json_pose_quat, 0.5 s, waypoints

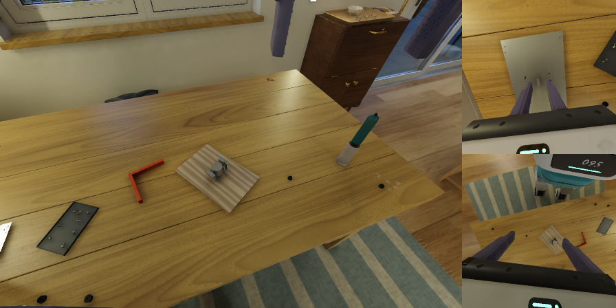R 357 -107 1289, 0 0 -100, 0 100 0, 128. L 196 726 819, 0 0 -100, 37 -93 0, 36. Base. Camera 147 3 1358, 65 2 -76, 4 -100 0
{"right": {"position": [0.357, -0.107, 1.289], "rotation": [0.002, -0.001, -1.000, 0.002], "gripper": 0.128}, "left": {"position": [0.196, 0.726, 0.819], "rotation": [0.001, 0.982, 0.189, -0.001], "gripper": 0.036}, "base": [0.000, 0.000, 0.000]}

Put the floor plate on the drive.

{"right": {"position": [0.357, -0.108, 1.289]}, "left": {"position": [0.195, 0.728, 0.791], "rotation": [0.000, 0.982, 0.188, 0.000]}}
